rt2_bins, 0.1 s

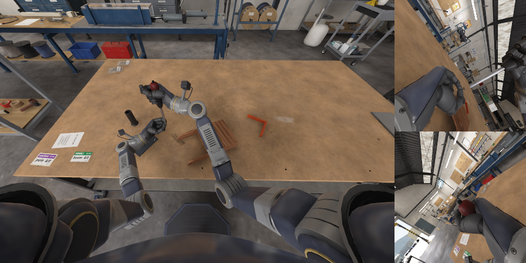R 508 224 367, -23 97 4, 97 23 5, 0, tips 35 65 102, 20 38 68, 5 37 68, -9 32 64, -22 31 61. L 521 152 168, 0 -98 20, -100 0 0, 0, tips 18 -41 106, 19 -53 108, 7 -45 63, -10 -43 56, -22 -41 51. Base. Head 0 55. Camera 106 1 697, 57 0 -82, 0 -100 0

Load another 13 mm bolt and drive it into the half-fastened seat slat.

0 128 128 125 128 128 128 255 128 128 128 128 128 128 128 128 128 129 128 128 129 128 128 128 128 128 128 128 128 255 128 128 128 128 128 128 128 128 128 128 128 128 128 128 128 128 128 128 128 128
